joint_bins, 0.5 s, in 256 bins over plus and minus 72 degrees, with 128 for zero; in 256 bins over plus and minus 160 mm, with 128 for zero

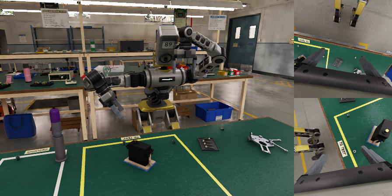R joints 90 76 -72 84 -61 93 -67, 444 -376 908, 14 54 -83, 98 -18 5, 110. L joints 123 11 -73 82 -58 115 -97, 342 8 1077, 0 0 -100, 0 100 0, 110. Torso joints 235. Base. Camera 1330 -492 1234, -92 26 -28, 28 96 -1

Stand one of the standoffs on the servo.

166 115 84 119 126 123 148 255 130 126 129 123 128 131 127 255 119 128 128 128
